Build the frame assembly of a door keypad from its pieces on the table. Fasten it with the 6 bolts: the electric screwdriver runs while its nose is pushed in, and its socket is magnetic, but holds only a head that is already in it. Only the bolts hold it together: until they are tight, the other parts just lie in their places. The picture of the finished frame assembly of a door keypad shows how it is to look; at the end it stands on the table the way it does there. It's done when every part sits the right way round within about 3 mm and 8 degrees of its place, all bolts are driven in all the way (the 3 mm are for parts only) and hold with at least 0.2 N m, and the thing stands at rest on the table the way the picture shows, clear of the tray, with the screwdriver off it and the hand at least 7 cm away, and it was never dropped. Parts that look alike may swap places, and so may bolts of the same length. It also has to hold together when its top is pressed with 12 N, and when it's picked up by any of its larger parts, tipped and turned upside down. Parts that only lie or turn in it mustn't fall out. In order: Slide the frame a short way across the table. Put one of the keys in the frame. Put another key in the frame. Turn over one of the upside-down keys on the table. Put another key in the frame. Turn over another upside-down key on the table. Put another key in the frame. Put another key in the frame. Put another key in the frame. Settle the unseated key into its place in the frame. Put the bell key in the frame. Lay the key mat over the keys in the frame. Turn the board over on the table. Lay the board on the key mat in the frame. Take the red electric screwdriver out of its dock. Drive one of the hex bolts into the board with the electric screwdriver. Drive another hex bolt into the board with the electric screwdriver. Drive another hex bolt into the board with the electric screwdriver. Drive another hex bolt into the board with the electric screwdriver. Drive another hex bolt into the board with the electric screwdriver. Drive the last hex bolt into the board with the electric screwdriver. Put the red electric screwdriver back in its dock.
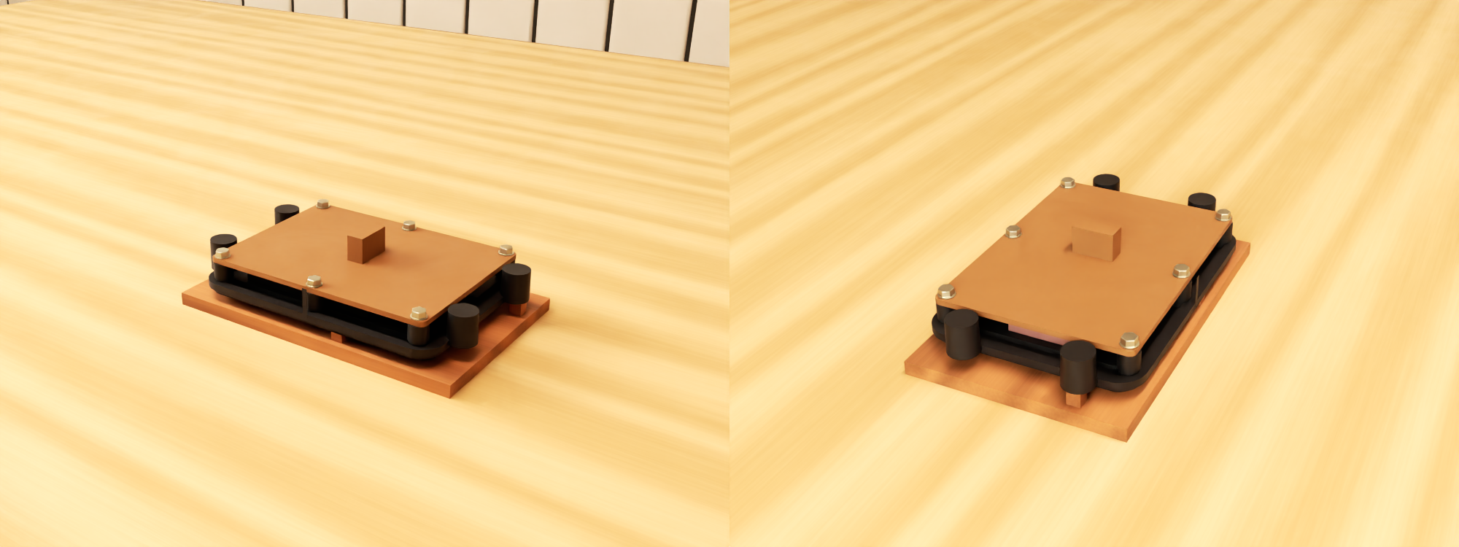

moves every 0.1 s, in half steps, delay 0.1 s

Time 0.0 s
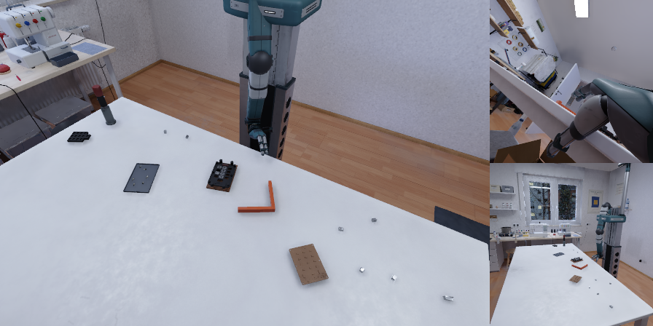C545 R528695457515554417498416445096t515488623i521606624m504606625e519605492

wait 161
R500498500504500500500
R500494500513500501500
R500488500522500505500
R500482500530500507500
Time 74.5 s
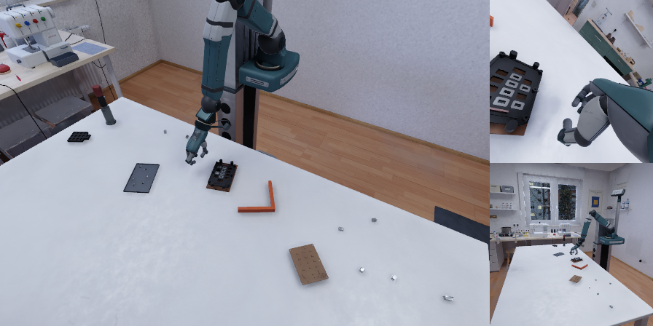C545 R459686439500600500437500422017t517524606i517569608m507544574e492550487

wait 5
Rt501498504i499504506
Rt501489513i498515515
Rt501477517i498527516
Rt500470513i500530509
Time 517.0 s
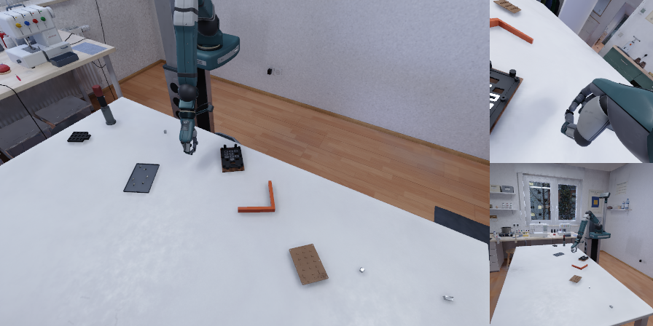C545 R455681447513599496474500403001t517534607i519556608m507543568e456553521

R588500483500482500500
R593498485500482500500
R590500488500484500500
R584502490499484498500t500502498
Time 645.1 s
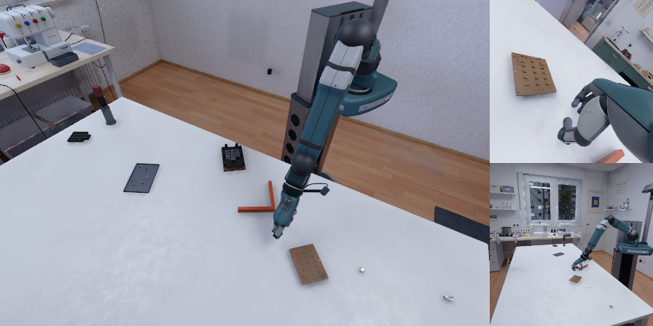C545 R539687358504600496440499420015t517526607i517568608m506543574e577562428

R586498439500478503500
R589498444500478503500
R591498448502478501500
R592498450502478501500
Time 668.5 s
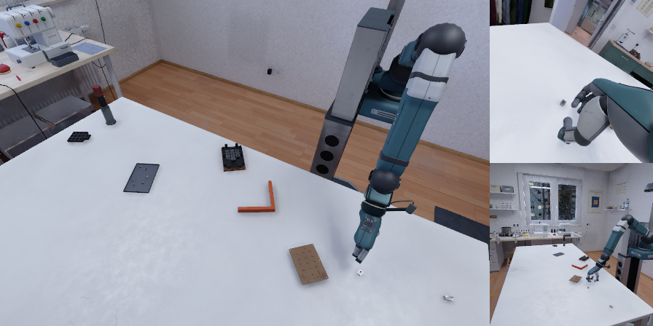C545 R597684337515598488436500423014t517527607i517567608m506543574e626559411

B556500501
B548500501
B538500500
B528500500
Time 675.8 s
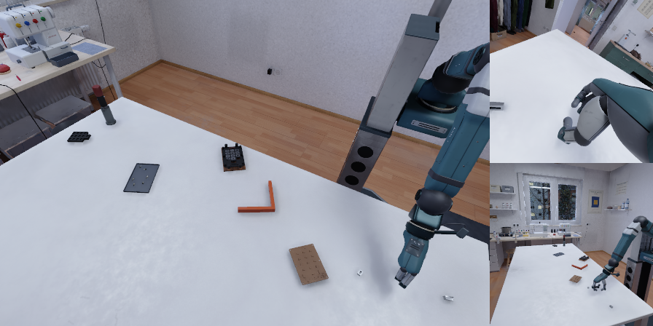C545 R616684322514598487432500427014t517527607i517567608m506543574e651560396

R412498517500516500500
R413498523500516500500
R413500525500514500500
R421508524498514501500
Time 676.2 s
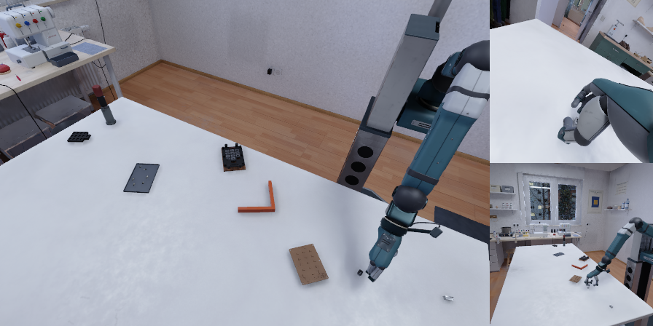C545 R598684326513598485424501436014t517527607i517567608m506543574e643563399

R433522522498512501500
R450530515500508500500
R468532510
R483524507499502503500
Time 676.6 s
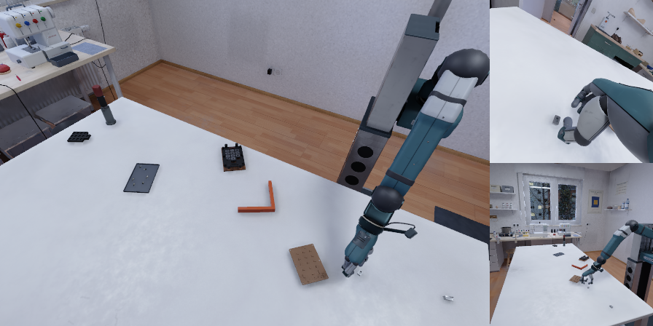C545 R585689329512598484419501442014t517527607i517567608m506543574e636569400

hold
R498502501500500500500
R500500500
hold
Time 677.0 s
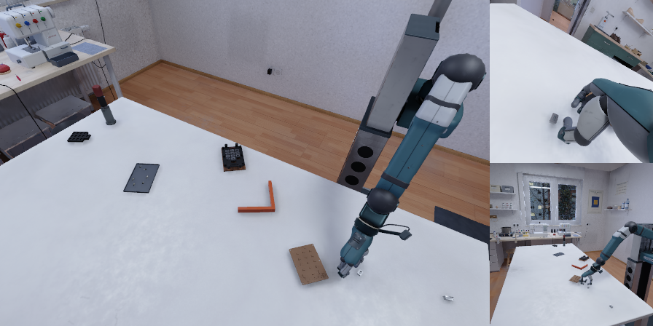C545 R584691329511598484419500442014t517527607i517567608m506543574e634571400

hold
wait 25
R506498500
R523498498500498500500
R533496498497498499500
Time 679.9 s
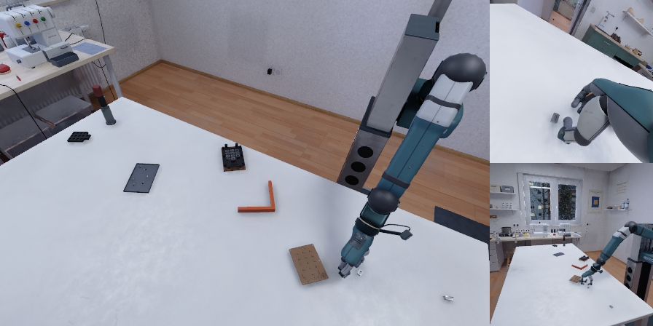C545 R585691329512598484419500442014t517527607i517567608m506543574e635571400

R533494498497498499500
R526496496
R514500497500498500500
R504500499
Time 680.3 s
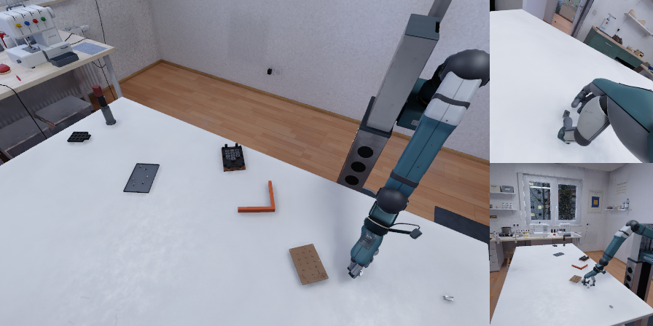C545 R591690329512598483420500440014t517527607i517567608m506543574e637568399

hold
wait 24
R499504498
R496512495
R496516495
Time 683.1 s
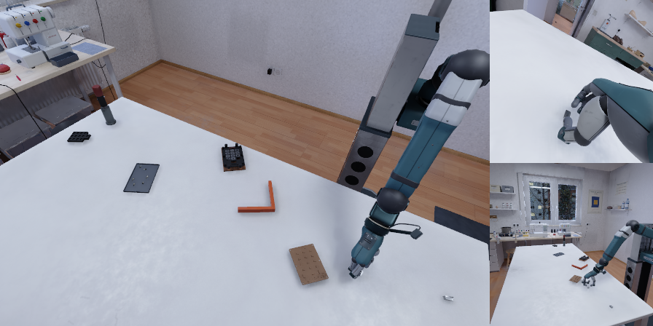C545 R591690329512598483420500440014t517527607i517567608m506543574e637569399

R499514498
R500508500
hold
hold
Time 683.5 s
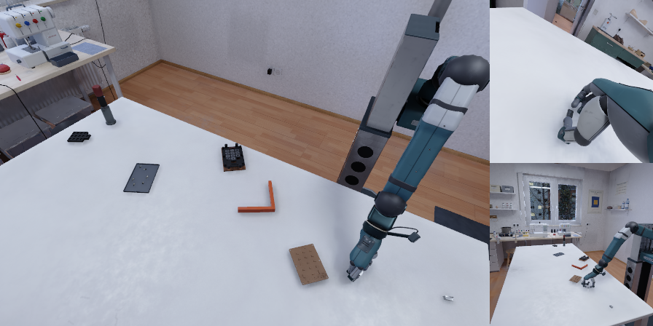C545 R591693328512598483420500440014t517527607i517567608m506543574e637571398

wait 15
Rt500503500i500496500
Rt500504500i500495500
Rt500504500
Rt500503500i500495500
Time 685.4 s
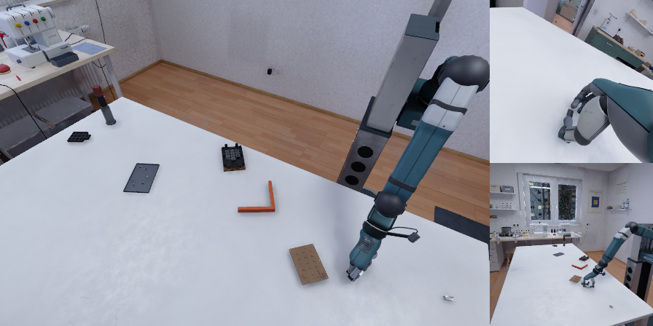C545 R591693328512598483420500440010t517529607i518564608m506543574e637571398

Ri500495500
Rt500502500i500495500
Rt500503500i500495500
Rt500499499i500499499
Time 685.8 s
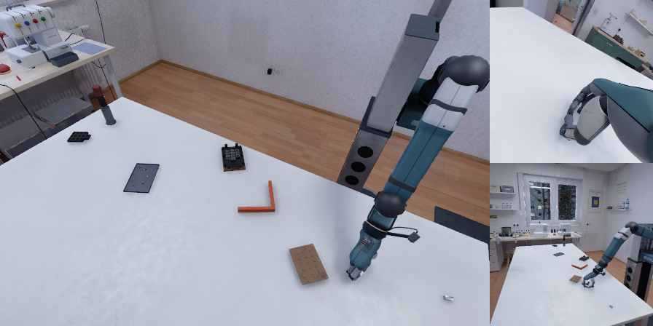C545 R591693328512598483420500440005t517532607i518559608m506543574e637571398

Rt500500498i500498498m500500497
Rt501502498i501497498
Rm500500497
Rm500500497
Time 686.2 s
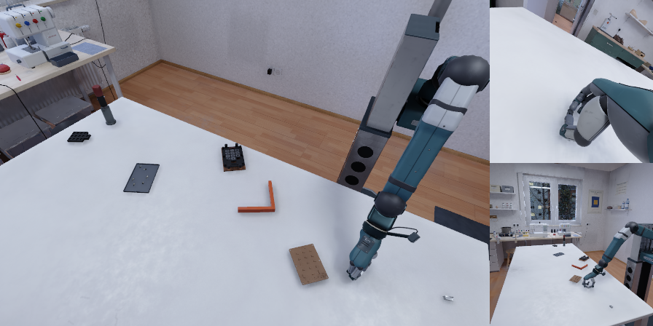C545 R591693328512598483420500440004t517531606i518558607m507543572e637571398

Rt500502499m500500497
R500500500i500497499
hold
hold
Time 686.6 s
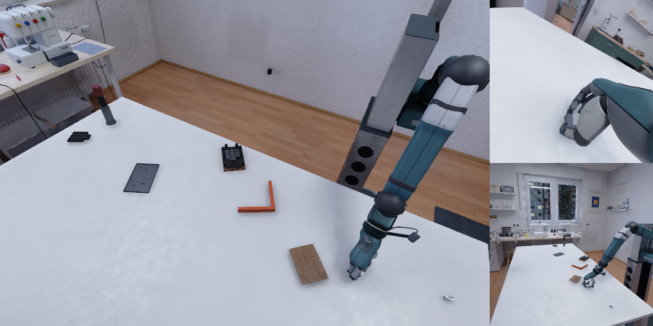C545 R591693328512598483420500440004t518532607i519559608m507543569e637571398

hold
hold
hold
R500498500
R500486500
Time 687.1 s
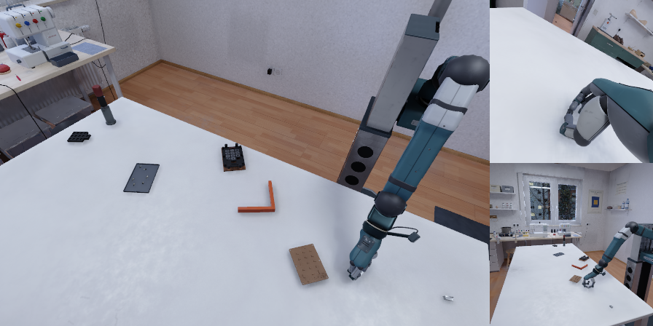C545 R591693328512598483420500440004t518532607i518559608m507543569e637571398

R502470499502498499500t499501499
R503472503507492502500
R502484506512486504500
R500494506517480504500
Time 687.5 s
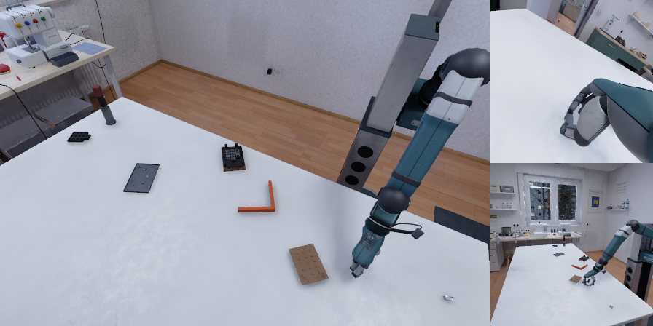C545 R591688329512598487422501437003t518532607i518559608m507543569e638568399

R503496507519476505500
R505496509521474505500
R505496509521472505500
R504498511521470505500
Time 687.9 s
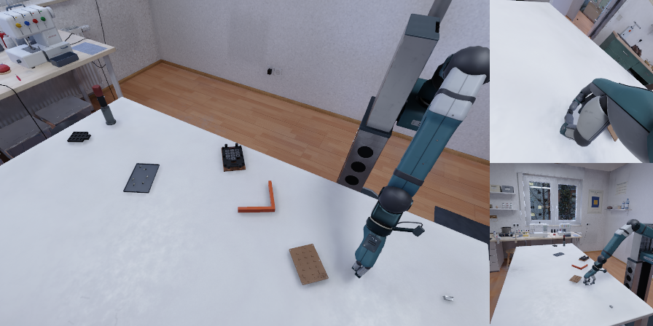C545 R592688331509600504435509425003t518532607i518559608m507543569e638567400

R504496511521470505500
R506496510520470503500
R505496509520470503500
R504498509520470503500
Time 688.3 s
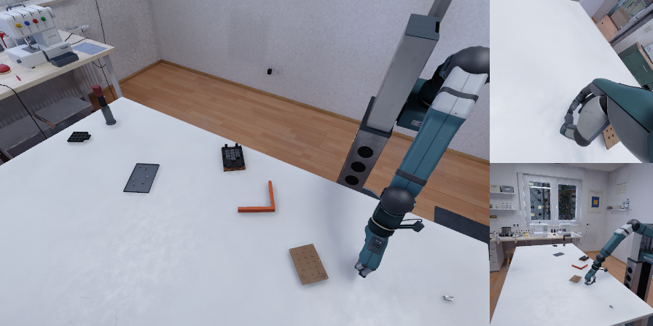C545 R592687334502598521453520414003t518532607i518559608m507543569e639567399

R504498509518470502500
R505498509518468502500
R505496509518468502500
R506496510517468500500
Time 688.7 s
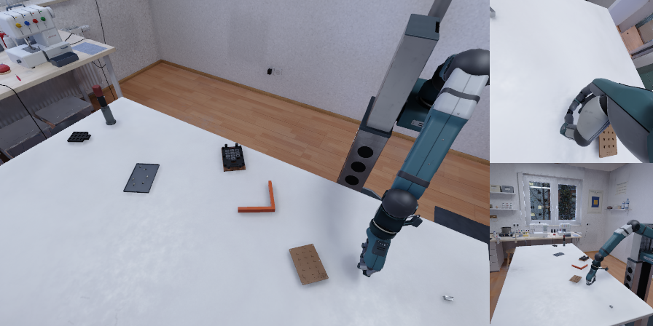C545 R593686337494594534474532409003t518532607i518559608m507543569e639568399

R506496510517468500500
R506498510516468498500
R506498510516468498500
R506498510516468498500
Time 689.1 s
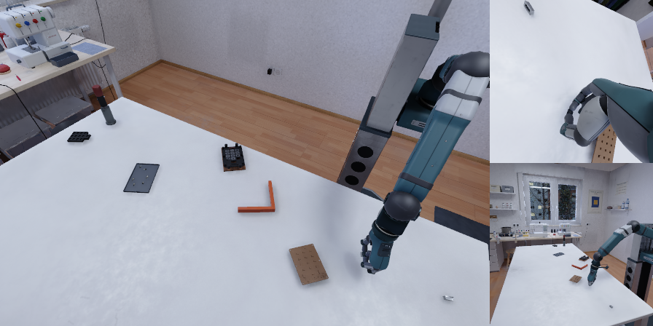C545 R594685339485589543497543410003t518532607i518559608m507543569e639569398

R506498510516468496500
R506498510516466496500
R506498510514466497500
R506498510513468495500
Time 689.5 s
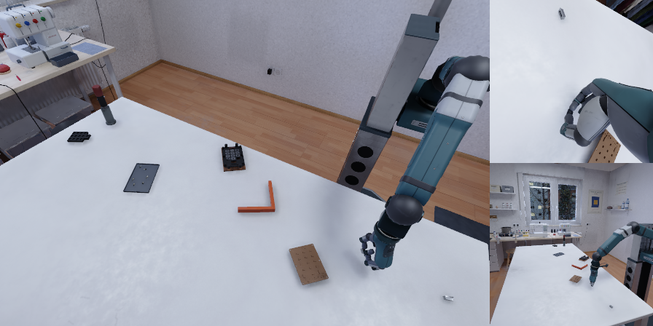C545 R595685342475584548520553418003t518532607i518559608m507543569e639571397

R506498510513468495500
R506496510512466493500
R506496510514466492500
R506496510512466491500
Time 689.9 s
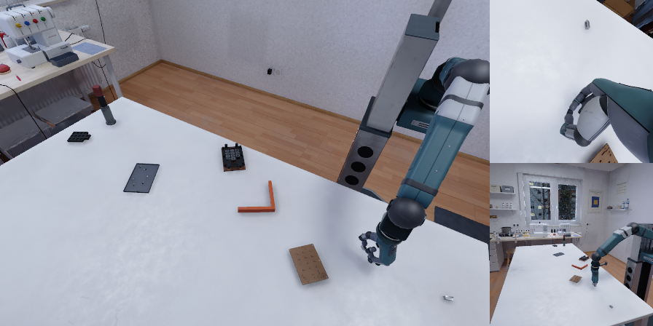C545 R596684344466581548542559431003t518532607i518559608m507543569e640572396

R507498512512466491500
R507498512512468491500
R506498510511468489500
R506498510511466489500
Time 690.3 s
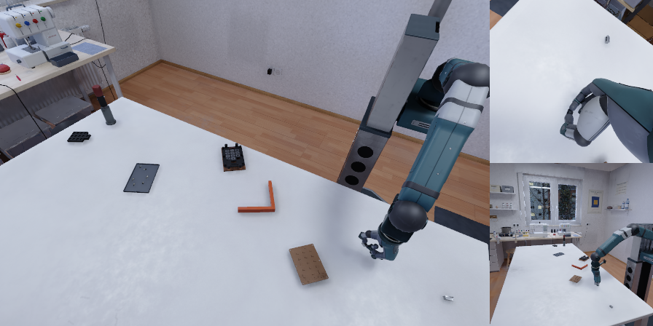C545 R597684346459579546562561450003t518532607i518559608m507543569e640574395

R506496510508466488500
R505498513508468488500
R505498513508468488500
R507498512508468486500
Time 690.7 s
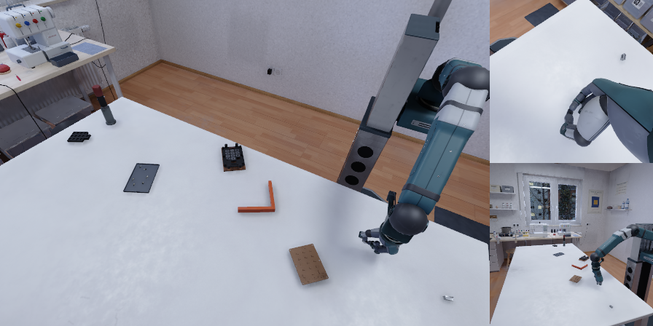C545 R598683349455580540577557472003t518532607i518559608m507543569e640576394

R507498512509468486500
R507498512509468484500
R507498512507468484500
R507496512507468484500
